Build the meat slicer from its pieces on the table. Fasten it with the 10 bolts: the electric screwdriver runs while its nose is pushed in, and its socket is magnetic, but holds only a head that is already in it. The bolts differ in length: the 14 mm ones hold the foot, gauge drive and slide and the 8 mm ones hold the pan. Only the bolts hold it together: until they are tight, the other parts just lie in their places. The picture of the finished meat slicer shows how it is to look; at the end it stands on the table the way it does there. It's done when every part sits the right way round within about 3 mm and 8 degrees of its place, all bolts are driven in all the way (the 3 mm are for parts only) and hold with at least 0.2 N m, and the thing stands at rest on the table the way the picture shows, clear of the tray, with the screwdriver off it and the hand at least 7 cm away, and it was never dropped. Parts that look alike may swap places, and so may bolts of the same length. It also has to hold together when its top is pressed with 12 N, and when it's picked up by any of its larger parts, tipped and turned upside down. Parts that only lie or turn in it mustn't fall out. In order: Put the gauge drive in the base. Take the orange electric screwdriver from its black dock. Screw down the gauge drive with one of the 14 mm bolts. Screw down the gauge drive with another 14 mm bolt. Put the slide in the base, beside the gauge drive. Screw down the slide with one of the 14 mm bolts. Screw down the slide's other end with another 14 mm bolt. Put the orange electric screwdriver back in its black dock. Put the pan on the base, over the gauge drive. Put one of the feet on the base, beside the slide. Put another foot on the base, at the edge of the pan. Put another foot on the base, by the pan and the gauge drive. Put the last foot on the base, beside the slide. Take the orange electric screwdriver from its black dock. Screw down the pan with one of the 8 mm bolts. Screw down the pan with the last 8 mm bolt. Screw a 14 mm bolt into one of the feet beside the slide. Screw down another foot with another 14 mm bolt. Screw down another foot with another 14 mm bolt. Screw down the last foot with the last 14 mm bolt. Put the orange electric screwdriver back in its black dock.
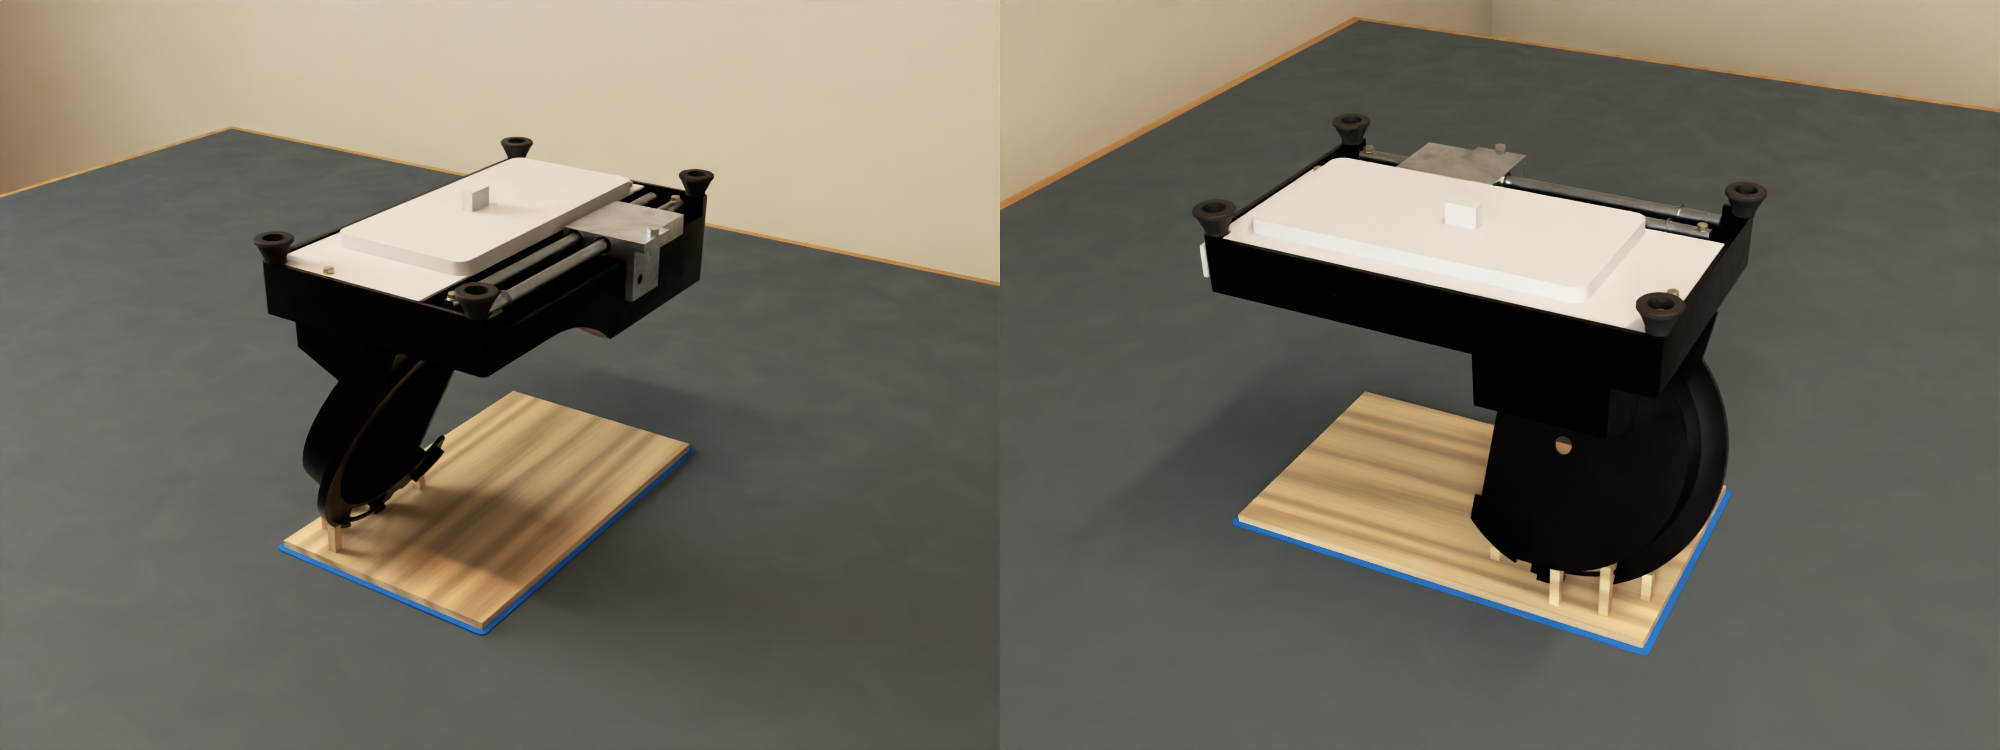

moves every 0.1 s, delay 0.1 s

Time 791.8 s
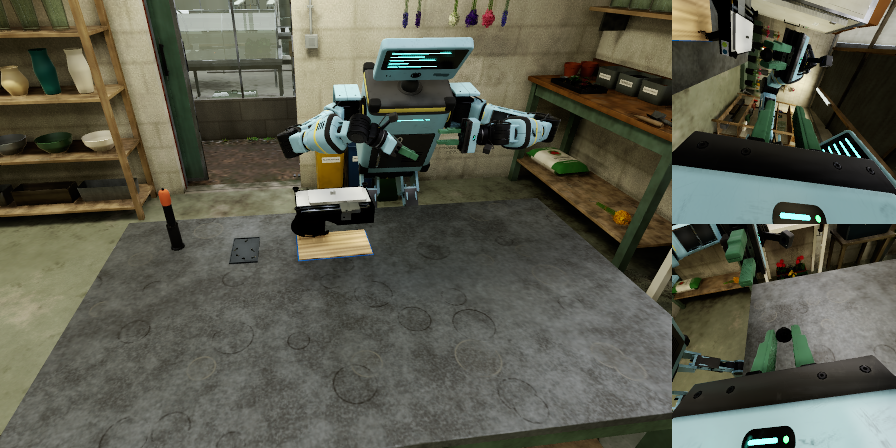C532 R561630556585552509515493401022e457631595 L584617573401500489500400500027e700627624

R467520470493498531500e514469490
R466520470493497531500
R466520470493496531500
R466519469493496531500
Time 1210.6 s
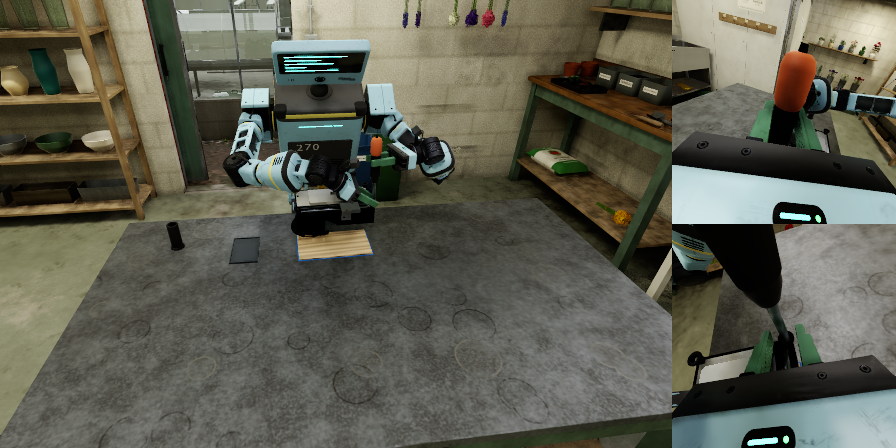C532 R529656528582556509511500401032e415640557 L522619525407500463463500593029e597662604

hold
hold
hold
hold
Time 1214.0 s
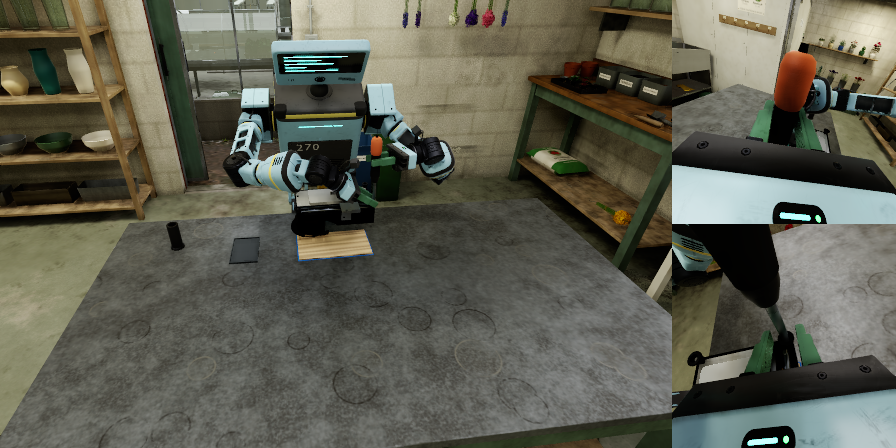C532 R529656528582556509511500401032e415640557 L522619526407499463463501593029e597662605

hold
L498500499
L499500498
L500499498
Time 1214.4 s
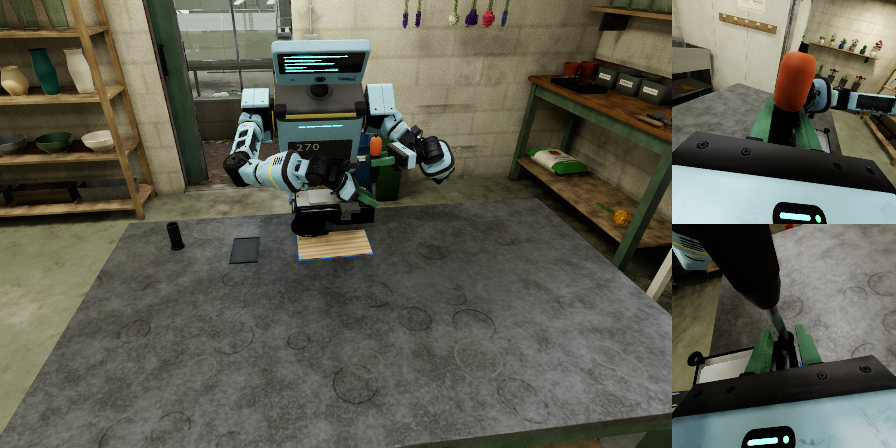C532 R529656528582556509511500401032e415640557 L521619525407500463463501593029e597662604

L501499498
L501499499
L502499500
L502499501
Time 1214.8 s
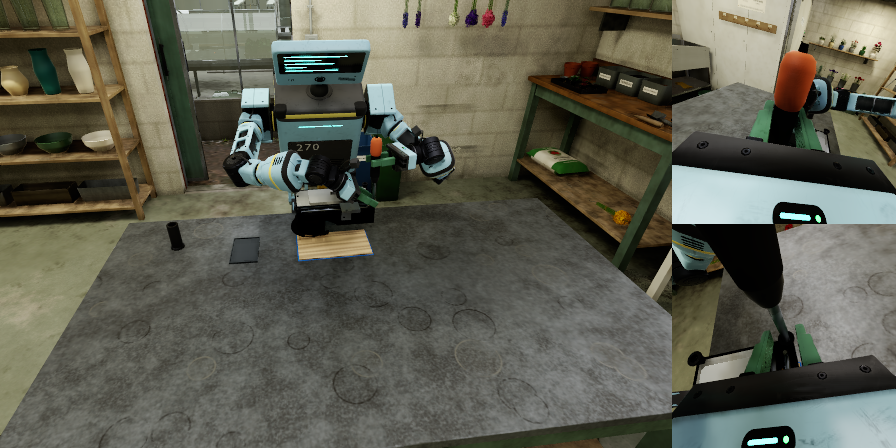C532 R529656528582556509511500401032e415640557 L522619525407500463463500593029e597662604

L502499502
L501500502
L500500502
L498501502
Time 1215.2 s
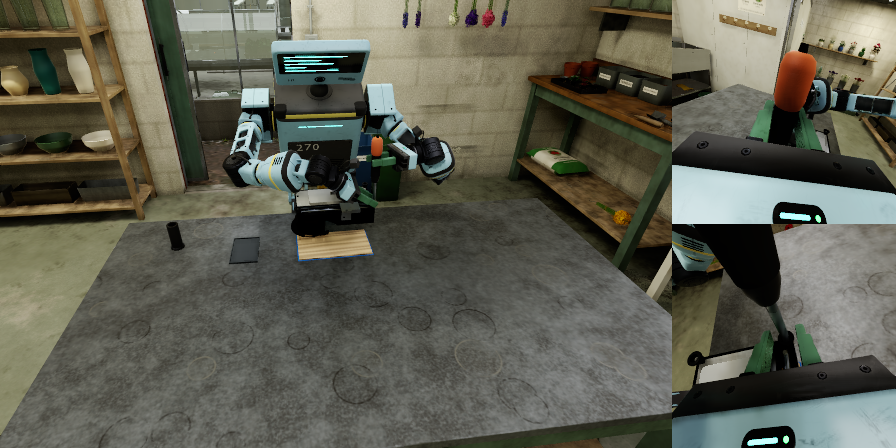C532 R528656528582556509511500401032e415640557 L522619525407499463463500593029e597662605

L498501502
L497501501
L497501499
L498500499
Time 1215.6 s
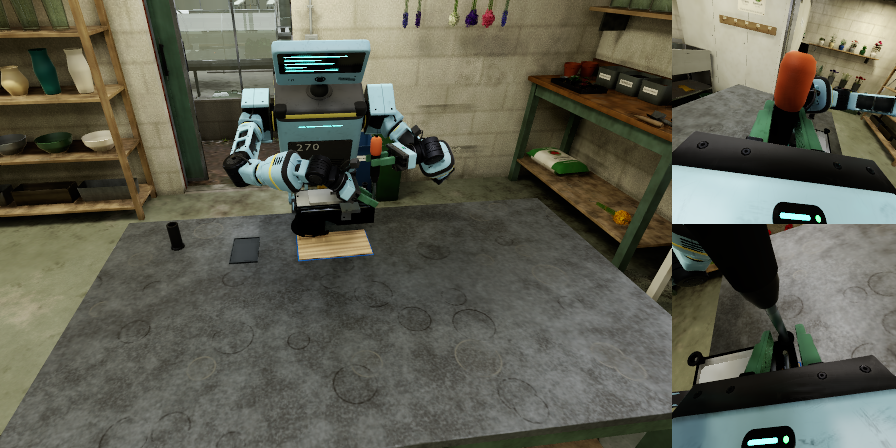C532 R529656528582556509511500401032e415640557 L521619526407500463463502593029e598662605

L500500499
L501500499
L501499500
hold
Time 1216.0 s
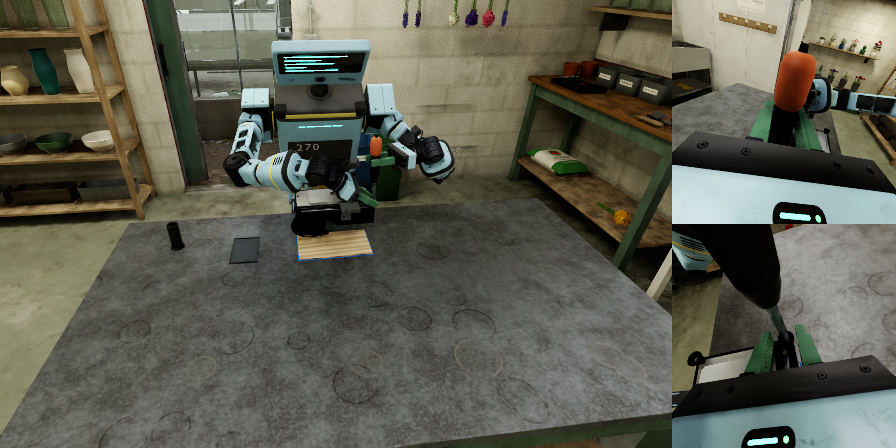C532 R529656528582556509511500401032e415640557 L521619525407500463463501593029e597662604

hold
hold
hold
hold
